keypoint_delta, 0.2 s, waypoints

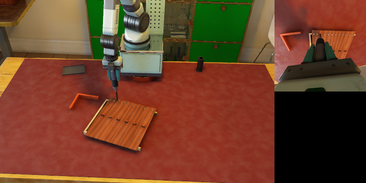R -128 933 1232, 4 100 -1, 99 -5 -14, 34. Camera 1129, 0 64 77, 100 1 0

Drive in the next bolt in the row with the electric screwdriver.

R517499496522498497457502506
